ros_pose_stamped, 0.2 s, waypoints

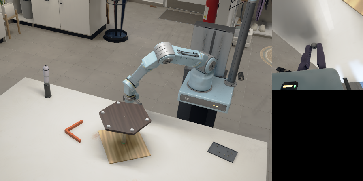R 353 -371 53, 0 0 -100, 97 -24 0, 18. Base. Camera 1855 178 1266, -79 -27 -56, -36 93 6
pose: {position: {x: 0.3530, y: -0.3713, z: 0.0529}, orientation: {x: 0.788, y: 0.616, z: 0.001, w: 0.001}}
gripper: {position: 0.0176}
base: {forward: 0.0000, left: 0.0000, turn_left: 0.000}

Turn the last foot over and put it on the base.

pose: {position: {x: 0.3628, y: -0.3633, z: 0.0975}, orientation: {x: 0.719, y: 0.695, z: 0.001, w: 0.001}}
gripper: {position: 0.0136}
